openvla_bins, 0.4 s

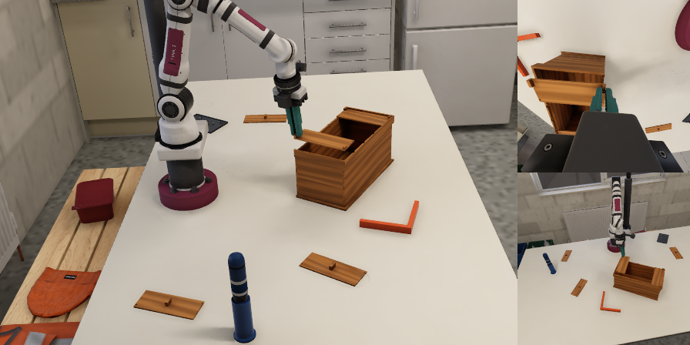R 102 -112 1762, 18 78 60, -83 -21 52, 6. Camera 975, -8 -87 -49

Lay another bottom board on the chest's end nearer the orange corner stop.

130 139 132 126 133 127 0
